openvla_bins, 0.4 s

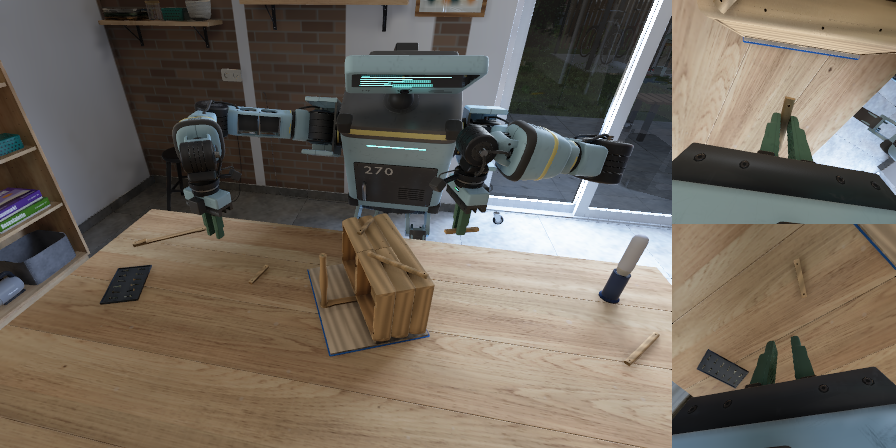R -313 20 942, 0 84 55, 87 27 -41, 21. L 298 9 879, 1 84 54, -14 -54 83, 12. Base. Camera 1468, 0 -84 -54

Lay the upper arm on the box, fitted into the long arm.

128 128 128 128 128 128 48 128 128 128 128 128 128 20 153 85 128
